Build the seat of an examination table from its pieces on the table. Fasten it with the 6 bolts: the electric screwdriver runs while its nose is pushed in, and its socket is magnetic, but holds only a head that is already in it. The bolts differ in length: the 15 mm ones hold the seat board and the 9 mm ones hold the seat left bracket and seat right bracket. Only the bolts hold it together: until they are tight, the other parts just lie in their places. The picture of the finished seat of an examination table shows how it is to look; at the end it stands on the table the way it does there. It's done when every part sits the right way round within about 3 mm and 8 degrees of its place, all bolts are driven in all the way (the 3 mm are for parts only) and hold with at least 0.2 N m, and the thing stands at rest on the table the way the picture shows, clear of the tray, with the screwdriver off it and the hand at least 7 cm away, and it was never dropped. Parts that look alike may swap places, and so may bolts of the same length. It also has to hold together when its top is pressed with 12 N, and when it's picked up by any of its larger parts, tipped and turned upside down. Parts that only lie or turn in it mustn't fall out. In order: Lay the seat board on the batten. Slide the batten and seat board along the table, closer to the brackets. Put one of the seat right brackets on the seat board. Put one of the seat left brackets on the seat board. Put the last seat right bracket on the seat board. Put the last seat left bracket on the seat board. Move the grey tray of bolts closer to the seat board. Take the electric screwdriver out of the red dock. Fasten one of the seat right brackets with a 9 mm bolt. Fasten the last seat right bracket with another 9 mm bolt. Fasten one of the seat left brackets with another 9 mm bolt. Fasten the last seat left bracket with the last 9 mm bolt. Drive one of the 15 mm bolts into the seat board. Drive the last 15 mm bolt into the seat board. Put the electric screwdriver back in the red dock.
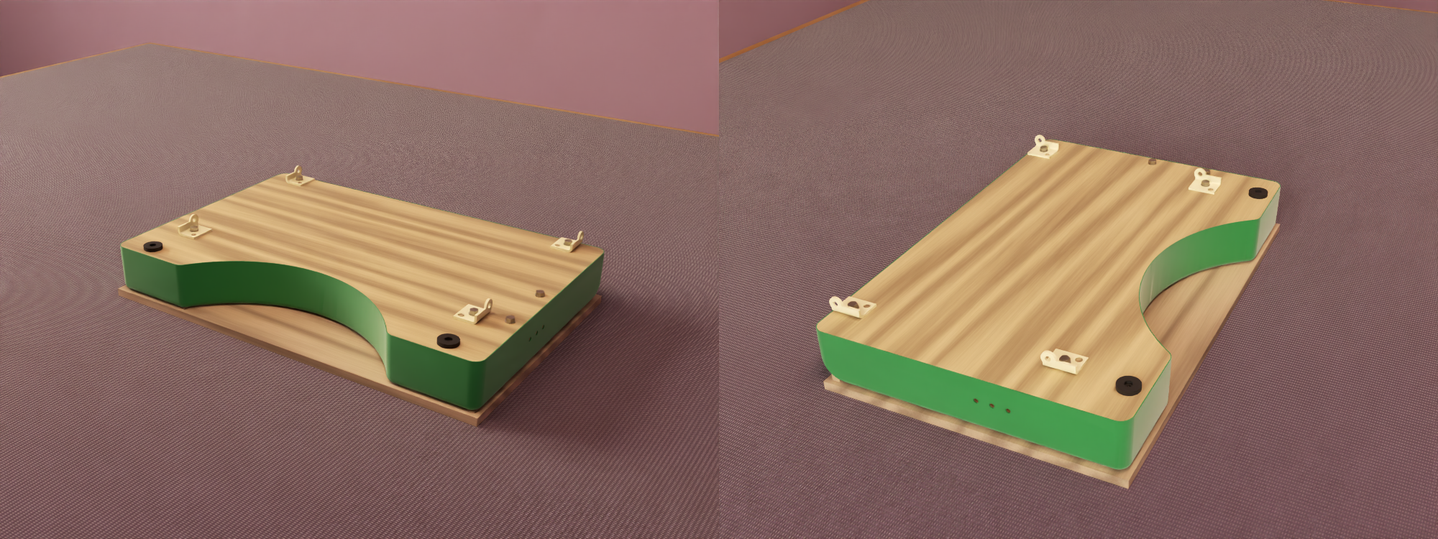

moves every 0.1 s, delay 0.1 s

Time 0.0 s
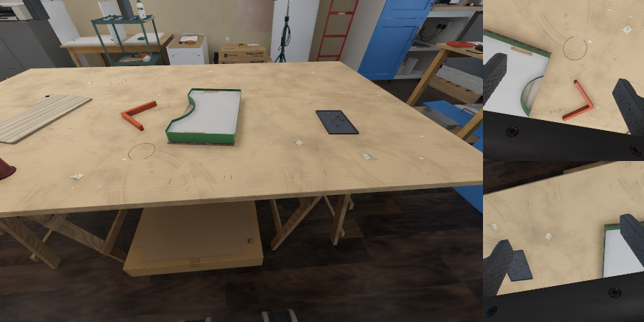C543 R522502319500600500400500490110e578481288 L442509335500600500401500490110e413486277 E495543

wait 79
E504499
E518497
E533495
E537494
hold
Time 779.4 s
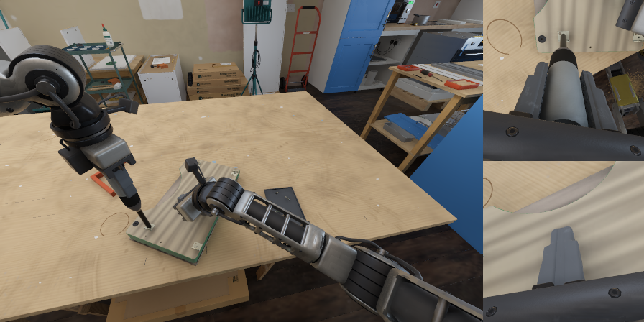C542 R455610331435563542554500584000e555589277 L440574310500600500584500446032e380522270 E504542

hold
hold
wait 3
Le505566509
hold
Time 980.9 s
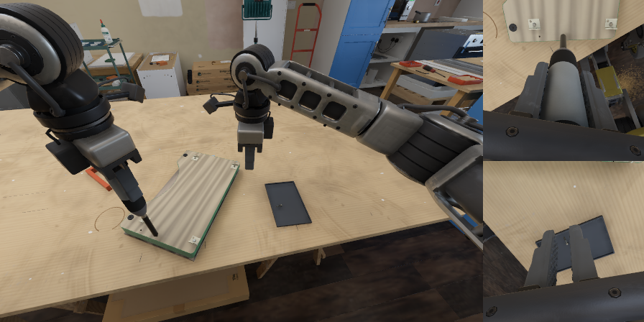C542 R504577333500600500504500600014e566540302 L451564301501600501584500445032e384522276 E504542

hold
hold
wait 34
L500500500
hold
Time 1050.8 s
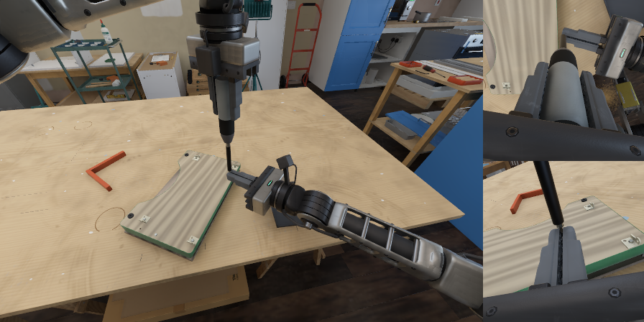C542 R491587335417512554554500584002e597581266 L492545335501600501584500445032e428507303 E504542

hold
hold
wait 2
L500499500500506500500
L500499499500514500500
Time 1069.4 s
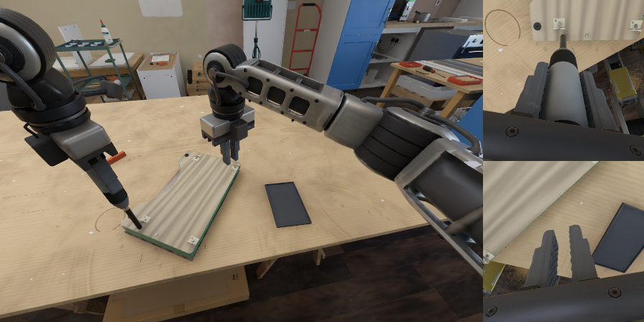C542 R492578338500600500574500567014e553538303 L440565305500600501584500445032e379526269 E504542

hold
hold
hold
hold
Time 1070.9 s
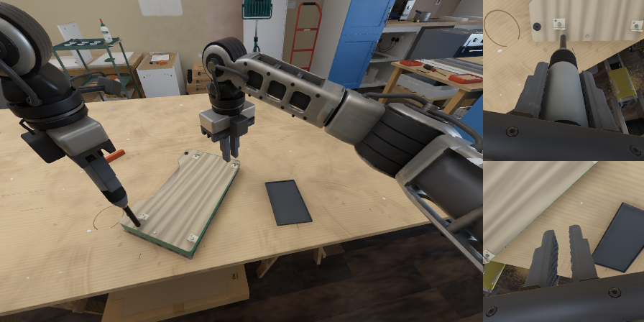C542 R492576338500600500574500567014e553537303 L439563305500600501584500445032e379527269 E504542

L500504500
L500504500
hold
hold
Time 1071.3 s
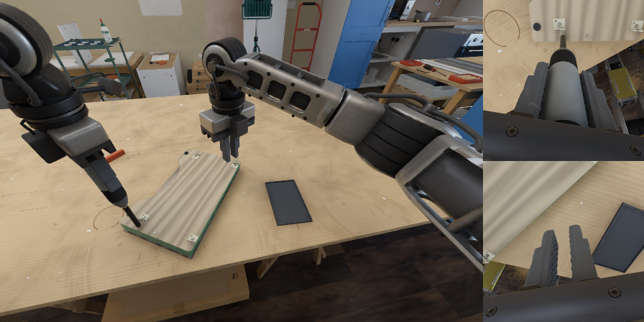C542 R492576338500600500574500567014e553537303 L439564305500600501584500445032e379527269 E504542

hold
hold
L500504500
hold
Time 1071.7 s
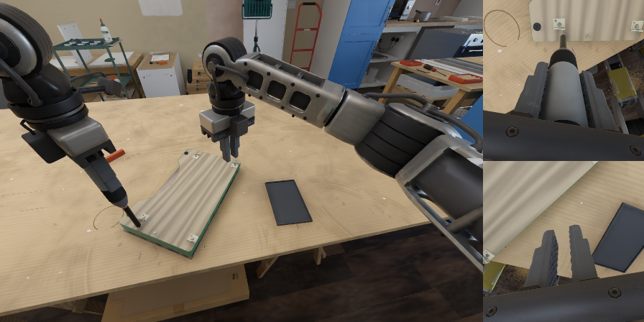C542 R492576338500600500574500567014e553537303 L439564305500600501584500445032e379527269 E504542

hold
L501504501
hold
L500504500
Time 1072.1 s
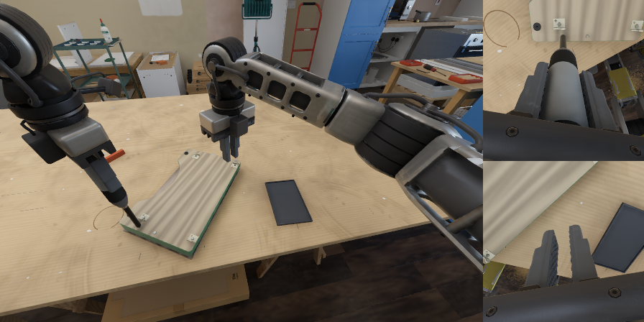C542 R492576338500600500574500567014e553537303 L439564305500600501584500445032e379527269 E504542

L500504500
hold
hold
hold
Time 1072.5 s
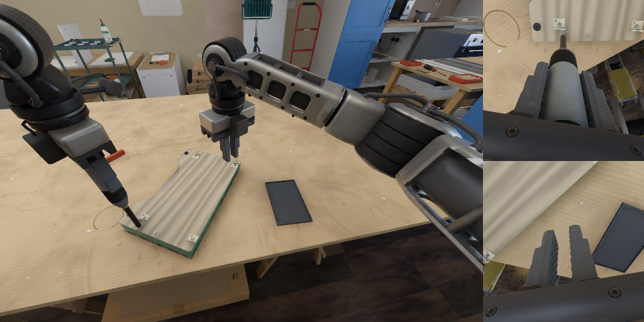C542 R492576338500600500574500567014e553537303 L439564305500600501584500445032e379527269 E504542

L501504500
hold
hold
hold
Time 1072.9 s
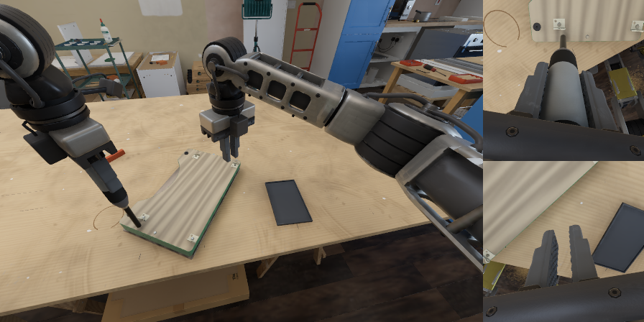C542 R492576338500600500574500567014e553537303 L440564305500600501584500445032e379527269 E504542

L500504500
hold
hold
hold
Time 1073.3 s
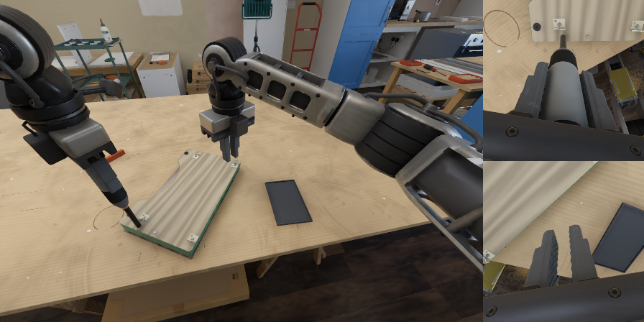C542 R492576338500600500574500567014e553537303 L440564305500600501584500445032e379527269 E504542

hold
hold
L500504501
L499504501
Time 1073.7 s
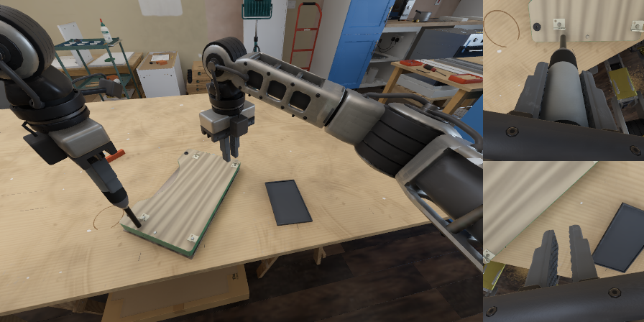C542 R492576338500600500574500567014e553537303 L440564305500600501584500445032e379527269 E504542

L499504501
L499504501
L499504501
hold
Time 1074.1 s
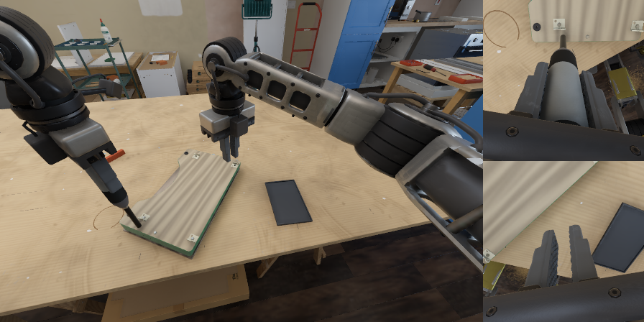C542 R492576338500600500574500567014e553537303 L439564306501600500584499445032e379527269 E504542

L498504501
hold
L498504502
L498504502
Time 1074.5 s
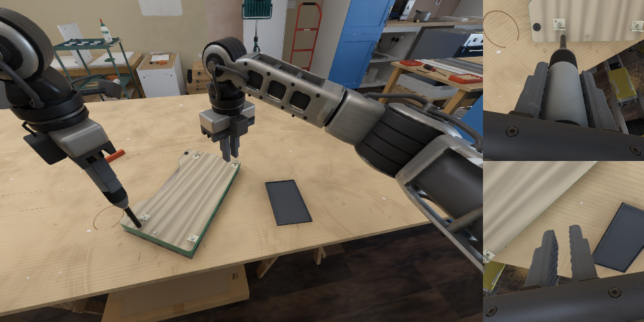C542 R492576338500600500574500567014e553537304 L439564306502600500584499445032e379527268 E504542

L497504502
L497503502
hold
hold
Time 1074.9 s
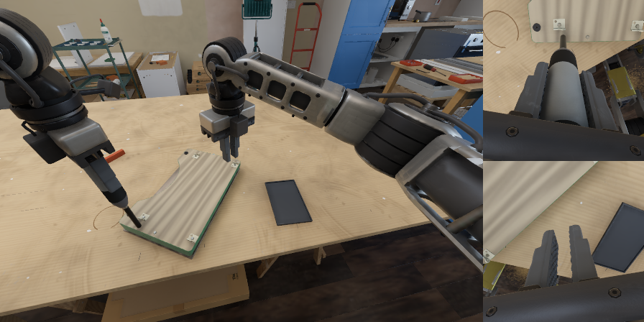C542 R492576338500600500574500567014e553537304 L439565306502600500584498445032e379527268 E504542

hold
hold
L498500502
L498498501
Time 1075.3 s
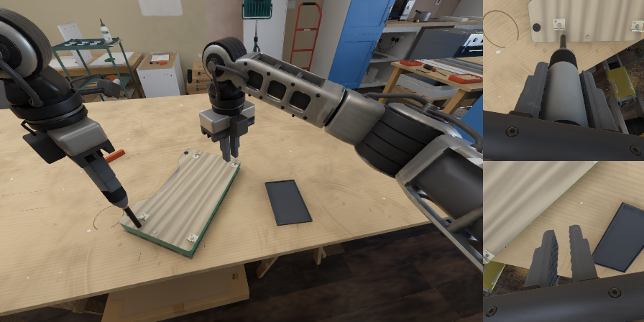C542 R492576338500600500574500567014e553537304 L439564306502600499584498445032e379527268 E504542

L498498501
hold
hold
hold
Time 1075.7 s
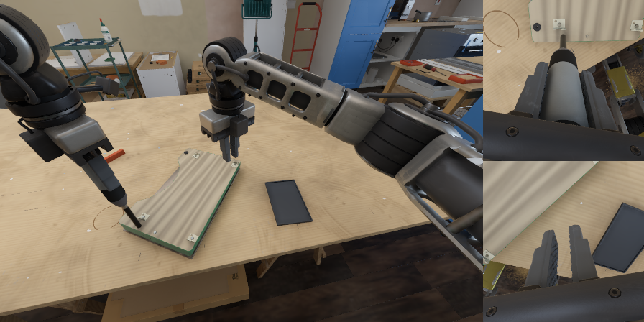C542 R492576338500600500574500567014e553537303 L439564306503600500584498445032e379527268 E504542

hold
hold
hold
hold
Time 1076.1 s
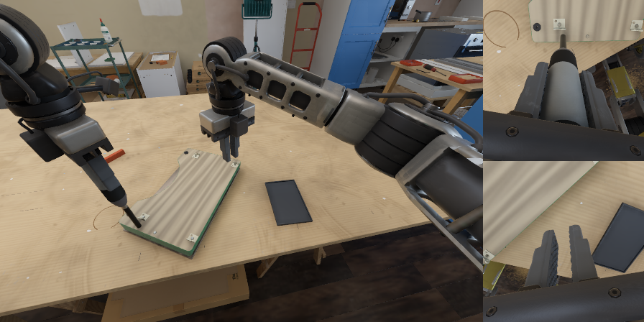C542 R492576338500600500574500567014e553537303 L439564306502600500584498445032e379527268 E504542

hold
hold
hold
hold
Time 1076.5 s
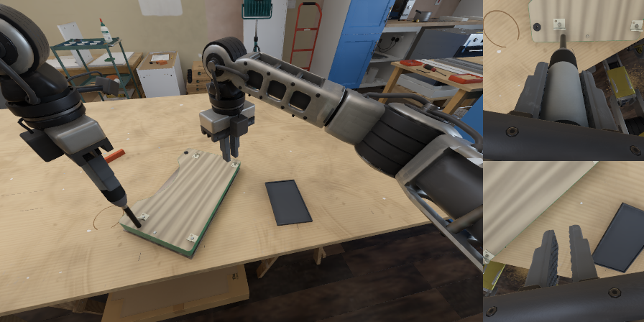C542 R492576338500600500574500567014e553537303 L439564306502600500584498445032e379527268 E504542

hold
hold
hold
hold
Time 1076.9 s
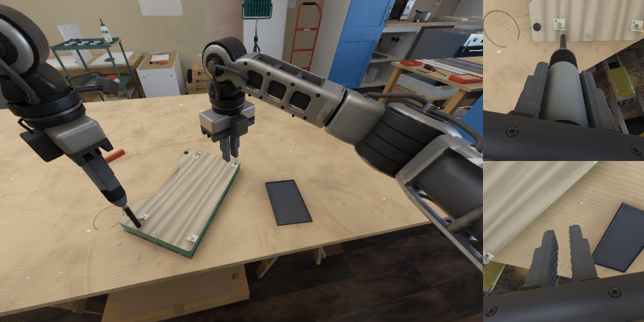C542 R492576338500600500574500567014e553537303 L439564306502600500584498445032e379527268 E504542

hold
hold
hold
hold
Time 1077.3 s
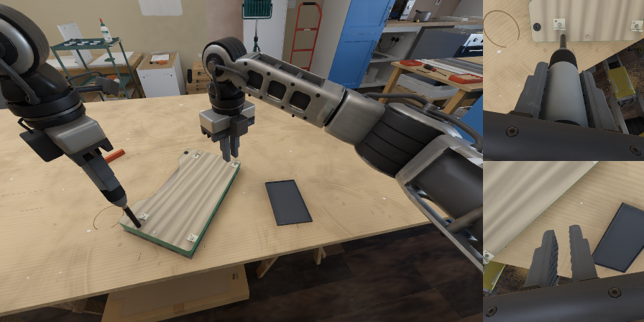C542 R492576338500600500574500567014e553537303 L439564306502600500584498445032e379527268 E504542

hold
hold
hold
hold
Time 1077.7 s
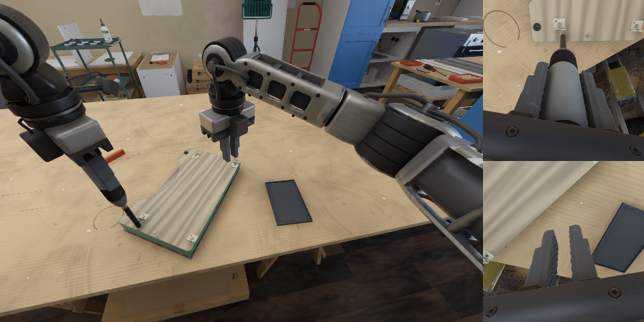C542 R492576338500600500574500567014e553537303 L438564306502600500584498445032e379527268 E504542

hold
hold
hold
hold
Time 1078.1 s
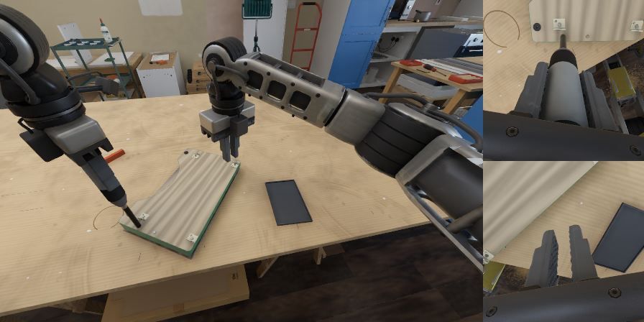C542 R492576338500600500574500567014e553537303 L438564306502600500584498445032e379527268 E504542

hold
hold
hold
hold
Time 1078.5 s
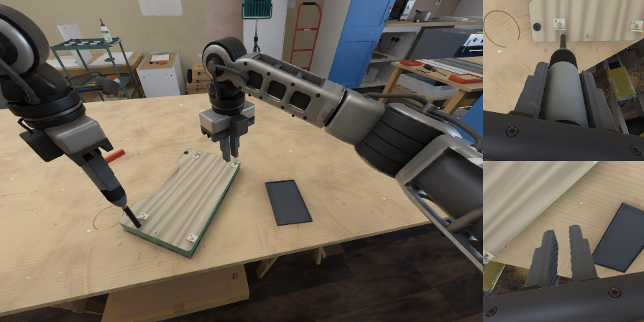C542 R492576338500600500574500567014e553537303 L438564306502600500584498445032e379527268 E504542

hold
hold
hold
hold
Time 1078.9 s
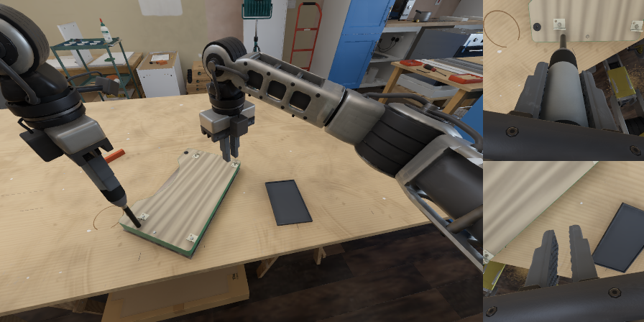C542 R492576338500600500574500567014e553537303 L438564306502600500584498445032e379527268 E504542

hold
hold
hold
hold
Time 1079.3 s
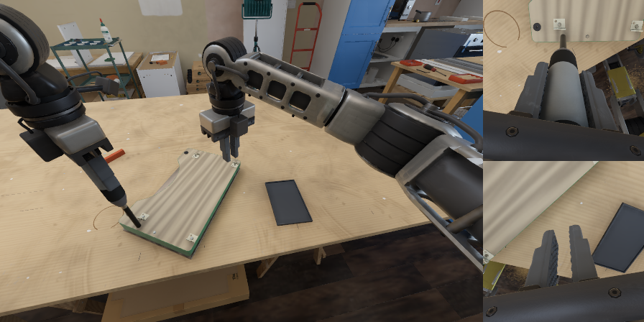C542 R492576338500600500574500567014e553537303 L438564306502600500584498445032e379527268 E504542

hold
hold
hold
hold
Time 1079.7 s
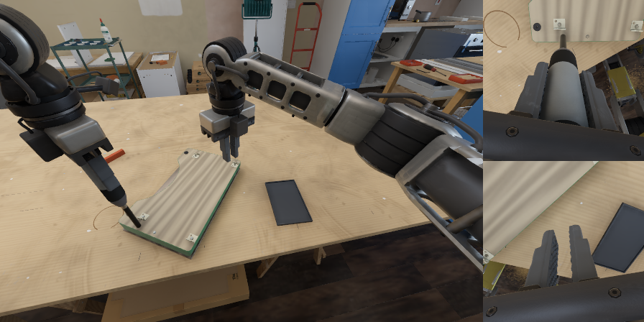C542 R492576338500600500574500567014e553537303 L438564306502600500584498445032e379527268 E504542

hold
hold
hold
hold
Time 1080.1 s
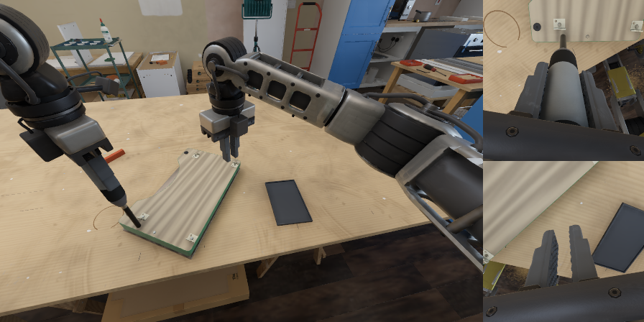C542 R492576338500600500574500567014e553537303 L438564306502600500584498445032e379527268 E504542

hold
hold
L499501501
L499503501
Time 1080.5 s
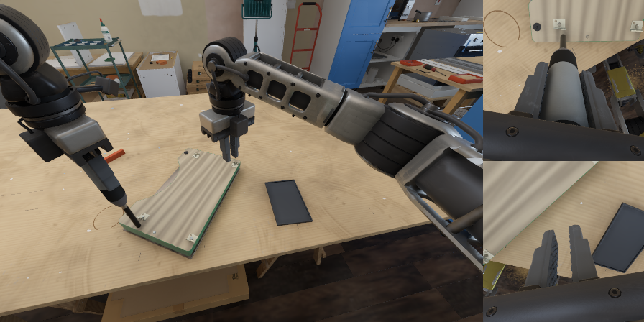C542 R492576338500600500574500567014e553537303 L438564306502600500584498445032e379527268 E504542

L499505501
hold
hold
L499500501
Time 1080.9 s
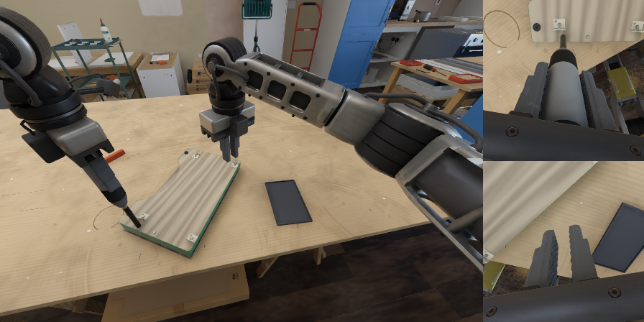C542 R492576338500600500574500567014e553537303 L438564306502600500584498445032e379527268 E504542

L499499501
L499499501
hold
hold
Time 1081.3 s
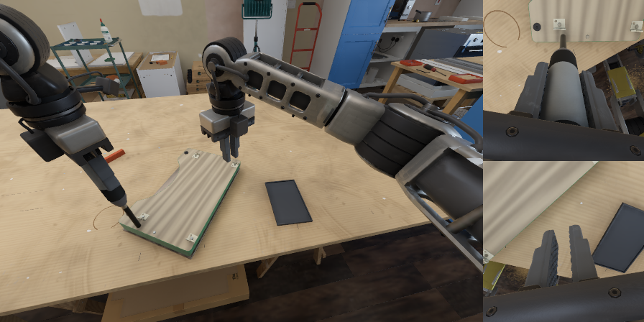C542 R492576338500600500574500567014e553537303 L438564306502600500584498445032e379527268 E504542

hold
hold
hold
hold
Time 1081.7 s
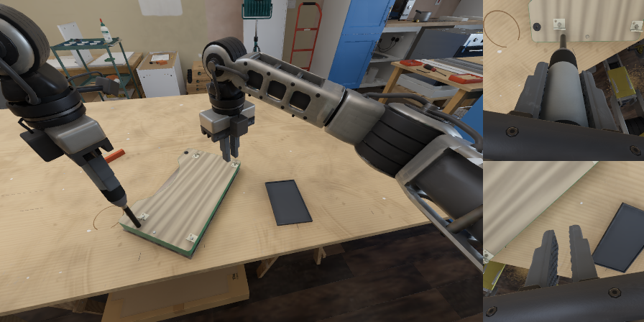C542 R492576338500600500574500567014e553537303 L438564306502600500584498445032e379527268 E504542

hold
hold
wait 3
L498501501
L497501502
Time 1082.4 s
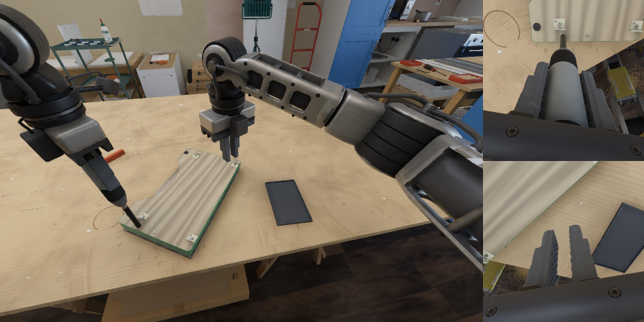C542 R492576338500600500574500567014e553537303 L438564306502600500584498445032e379527268 E504542

hold
hold
hold
hold
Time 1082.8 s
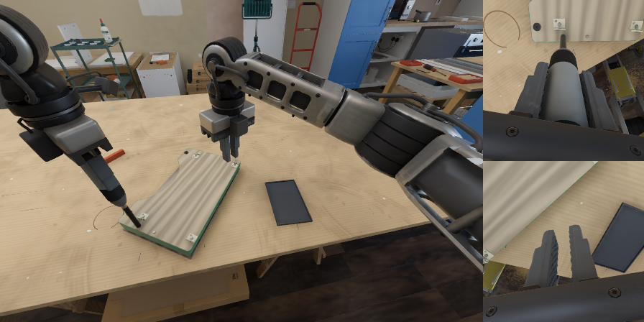C542 R492576338500600500574500567014e553537303 L438564306503600500584498445032e379527268 E504542

hold
hold
hold
hold
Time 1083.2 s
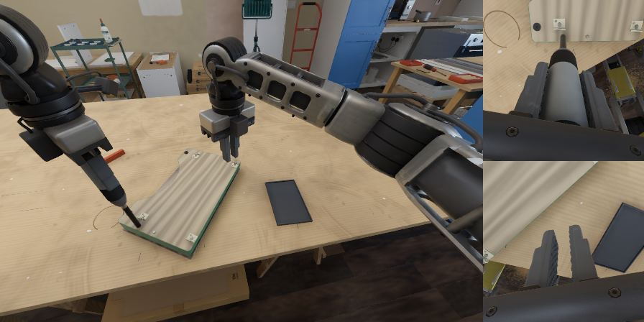C542 R492576338500600500574500567014e553537303 L438564306503600500584498445032e379527268 E504542

hold
hold
hold
hold
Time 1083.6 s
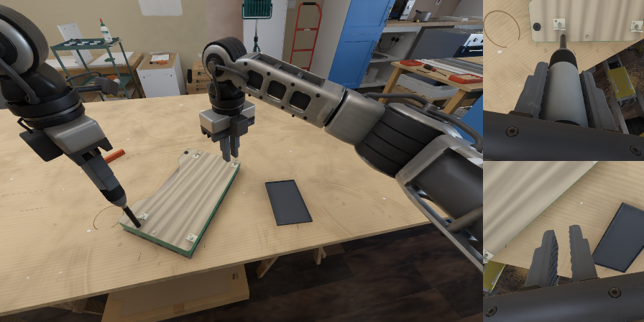C542 R492576338500600500574500567014e553537303 L438564306503600500584498445032e379527268 E504542

hold
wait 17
L498502502
L498505501
L498505501
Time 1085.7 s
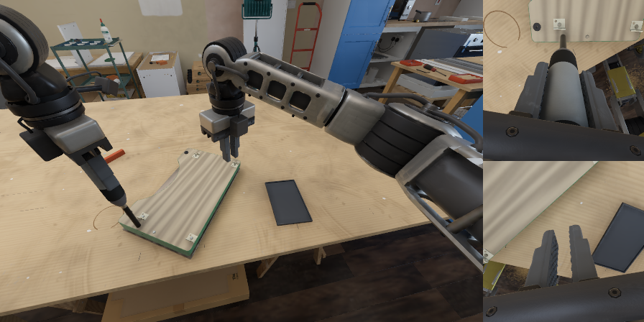C542 R492576338500600500574500567014e553537303 L438564306503600499584497445032e379527268 E504542

hold
L498502501
L499499501
hold
